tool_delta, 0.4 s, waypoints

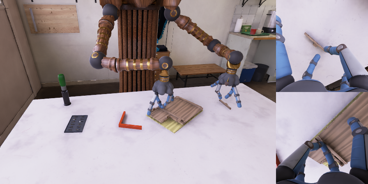R 158 584 888, 0 100 0, 69 0 -73, 0, tips 0 -5 178, 115 0 177, 0 6 178, -116 0 177. L 611 579 1006, 0 100 0, -98 0 -20, 26, tips 0 23 179, 146 0 157, 0 -23 179, -143 0 160. Base. Camera 629, 1 48 88, 100 -1 0

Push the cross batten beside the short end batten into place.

R498500504500500500500t500507496i501500500m500489494r499500500 L500500500500500500499t500500500i500500500m500500500r496500496 B500500500
